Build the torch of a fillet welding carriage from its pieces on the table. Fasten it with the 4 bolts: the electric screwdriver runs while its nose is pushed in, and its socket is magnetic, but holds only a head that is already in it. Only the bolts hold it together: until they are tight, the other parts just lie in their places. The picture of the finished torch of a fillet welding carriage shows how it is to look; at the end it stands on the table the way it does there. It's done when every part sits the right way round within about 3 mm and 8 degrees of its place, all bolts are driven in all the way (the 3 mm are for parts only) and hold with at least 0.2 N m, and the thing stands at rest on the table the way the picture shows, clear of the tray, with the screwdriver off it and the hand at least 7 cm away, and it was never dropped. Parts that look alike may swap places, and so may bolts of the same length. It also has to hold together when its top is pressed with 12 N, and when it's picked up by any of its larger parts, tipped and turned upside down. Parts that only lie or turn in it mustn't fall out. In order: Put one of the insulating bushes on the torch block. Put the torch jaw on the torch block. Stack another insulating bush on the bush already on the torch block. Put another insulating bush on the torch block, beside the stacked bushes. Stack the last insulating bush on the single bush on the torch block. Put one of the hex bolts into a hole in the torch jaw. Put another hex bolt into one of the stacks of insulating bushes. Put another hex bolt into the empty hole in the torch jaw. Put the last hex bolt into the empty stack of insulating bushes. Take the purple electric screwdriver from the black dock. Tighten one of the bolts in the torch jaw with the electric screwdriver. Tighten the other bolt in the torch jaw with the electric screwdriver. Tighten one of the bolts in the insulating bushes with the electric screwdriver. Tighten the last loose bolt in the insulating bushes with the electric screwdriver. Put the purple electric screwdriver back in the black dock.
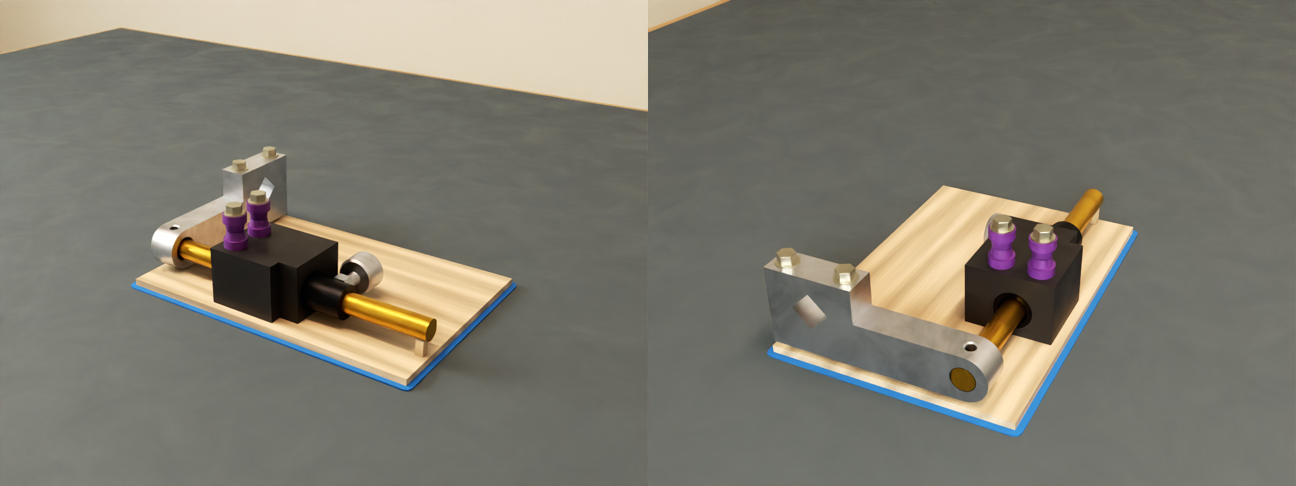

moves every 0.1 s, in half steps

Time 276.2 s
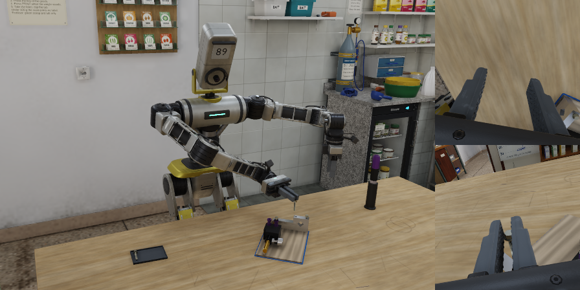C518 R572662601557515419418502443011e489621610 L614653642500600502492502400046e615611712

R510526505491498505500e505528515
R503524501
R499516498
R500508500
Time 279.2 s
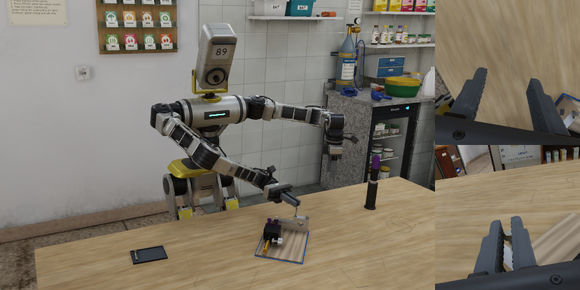C518 R575667602558512419419496442011e489625612 L614653642500600502492502400046e615611712

R503506501
hold
R500504500
hold
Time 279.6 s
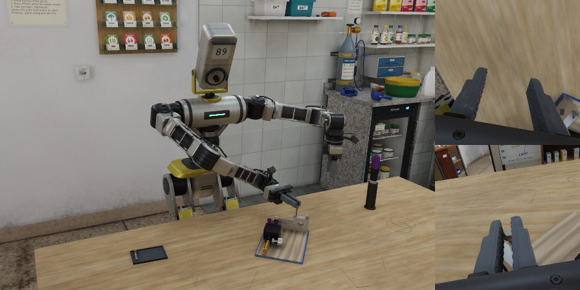C518 R575668602558511419419496442011e490626613 L614653642500600502492502400046e615611712

hold
R500504500500500500500
hold
hold
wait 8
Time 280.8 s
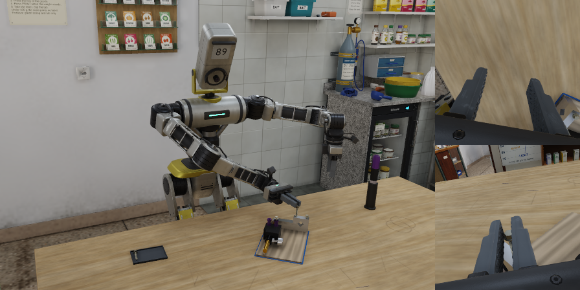C518 R575668602558511419419496442011e490626613 L614653642500600502492502400046e615611712

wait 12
R498502501
R498500501502500499500
hold
R500496500502500499500
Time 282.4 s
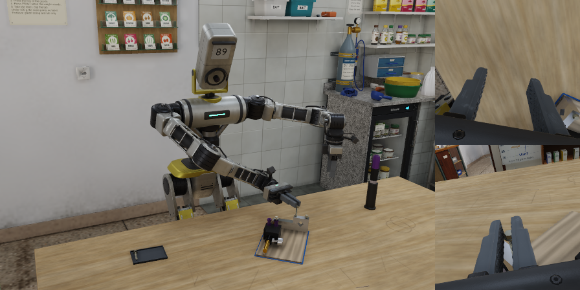C518 R575668602558511419419497442011e490626613 L614653642500600502492502400046e615611712

R500496500502500499500
R499500498
R497504499501500497500
R498506501
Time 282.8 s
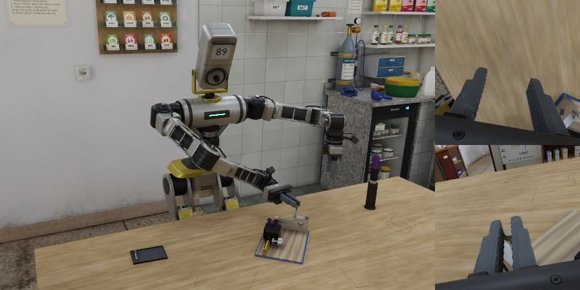C518 R574668602558512419419499442011e489626613 L614653642500600502492502400046e615611712

R500506500500500500500
R501508502
R500508500
R500508500
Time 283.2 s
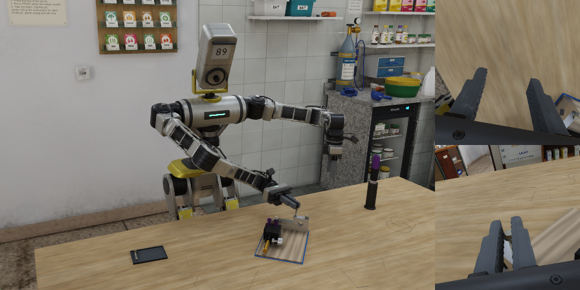C518 R574670602558512419419498442011e489627613 L614653642500600502492502400046e615611712

R500510500e495514504
R501510502
R500510500e493518504
R500508500
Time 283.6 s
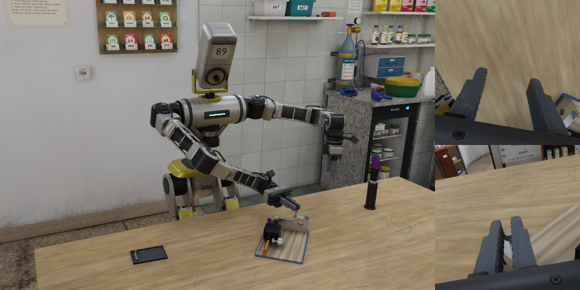C518 R575672602558512419419498442011e488630614 L614653642500600502492502400046e615611712

R500508500
R500510500
R500510500
R500510500
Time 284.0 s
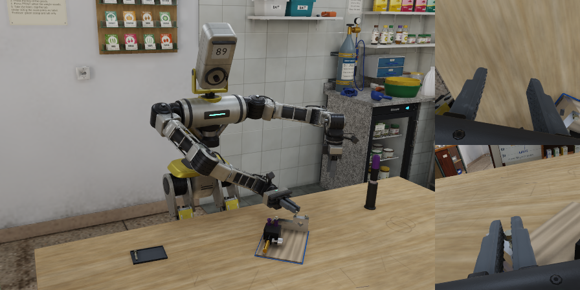C518 R575674602558512419419498442011e488632615 L614653642500600502492502400046e615611712

R500510500
R500508500
R500506500
R500506500
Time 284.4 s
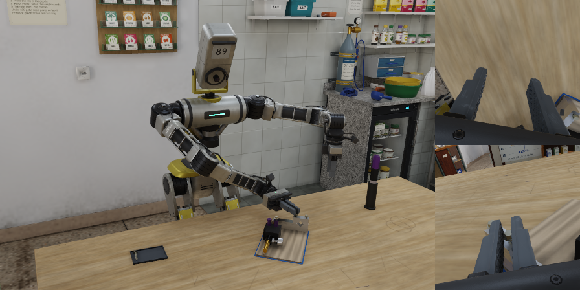C518 R574676602558512419419498442011e488633615 L614653642500600502492502400046e615611712

hold
hold
hold
hold
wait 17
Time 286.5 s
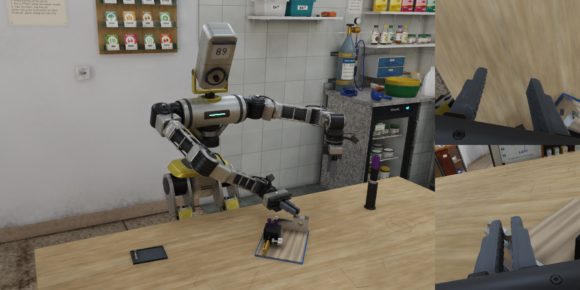C518 R574676602558511419419498442011e488633616 L614653642500600502492502400046e615611712

R500500500500500500515
R500500500500500500508
R500500500
hold
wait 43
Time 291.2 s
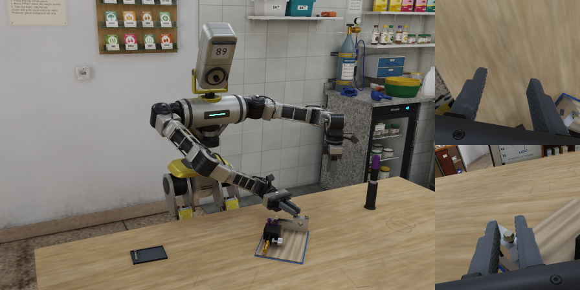C518 R574676602558511419419498442019e488633616 L614653642500600502492502400046e615611712

R499496503
R497488503
R496478506
R494468508
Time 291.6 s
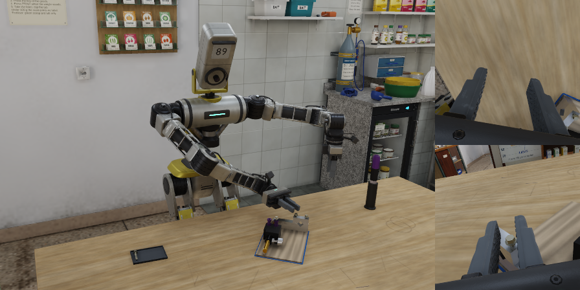C518 R574673603558512419419498442019e488632615 L614653642500600502492502400046e615611712

R488462508504500499500
R478460505511502494500
R463470497519504487500
R449484487530506482500
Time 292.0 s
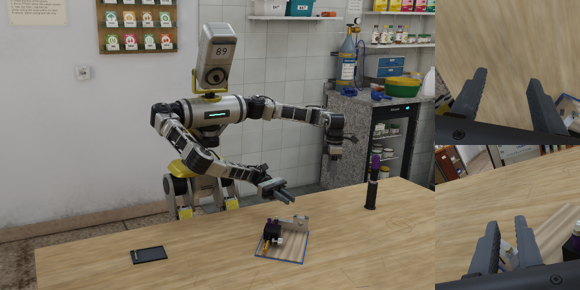C518 R567666604557517420418510443019e483629609 L614653642500600502492502400046e615611712

R436498477540510474500
R425508472549514469500
R419514472553516468500
R419514472553518468500
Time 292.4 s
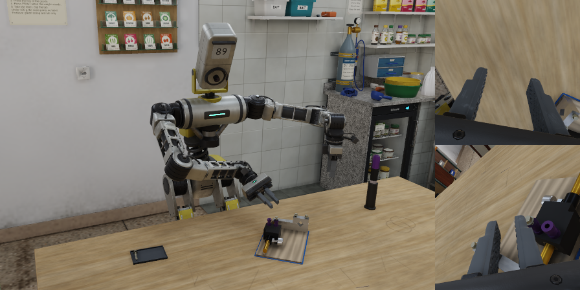C518 R551667598555534423420547463019e465631601 L614653642500600502492502400046e615611712

R417514472551522470500
R417516472551526470500e403510488
R418516474551528470500
R418516474550530473500
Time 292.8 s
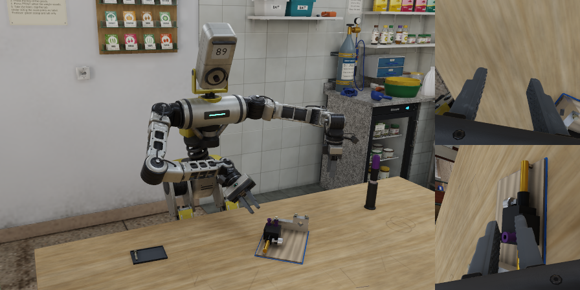C518 R533670592550551430430572502019e443634598 L614653642500600502492502400046e615611712

R419514472548532474500
R421514471548534474500
R421514471547536476500
R419516472546538479500
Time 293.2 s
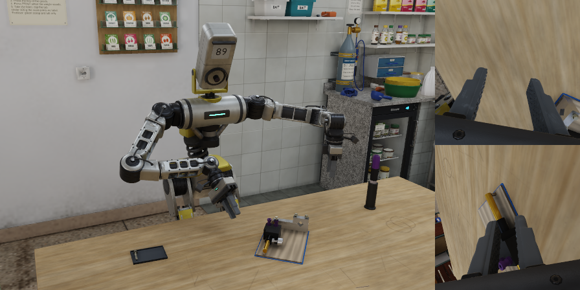C518 R517673586545564438448575540019e423634601 L614653642500600502492502400046e615611712

R417516472546540481500e422474517
R418514474544542481500
R418512474542544482500
R416514475541546484500
